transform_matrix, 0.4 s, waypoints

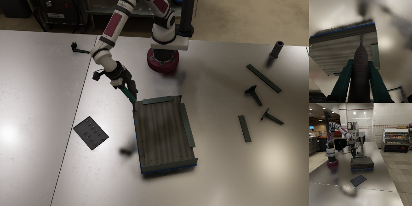R 373 -98 205, 3 41 -91, -100 7 0, 32. Camera 981 36 1108, -54 -5 -84, -8 100 0
matrix: -0.062 -0.998 0.031 0.373 -0.911 0.069 0.406 -0.098 -0.408 -0.003 -0.913 0.205; gripper: 0.032

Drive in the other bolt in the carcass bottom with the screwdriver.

matrix: -0.064 -0.998 0.028 0.372 -0.908 0.070 0.414 -0.096 -0.415 0.001 -0.910 0.202; gripper: 0.000
